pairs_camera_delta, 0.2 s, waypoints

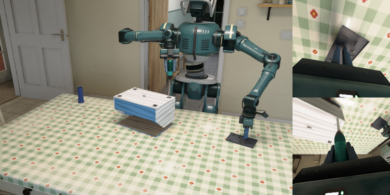R 139 -159 1535, 3 100 -8, 100 -2 6, 34. L 551 213 1465, 0 93 37, -33 35 -88, 9. Base. Camera 757, 0 -93 -36

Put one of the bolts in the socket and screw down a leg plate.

R: position x=+0 y=+7 z=+3 rotation rx=-0.1 ry=-0.3 rz=-0.4 grip=-33 | L: position x=+0 y=+0 z=+0 grip=+1 | base forward=+0 left=+0 turn_left=+0.0
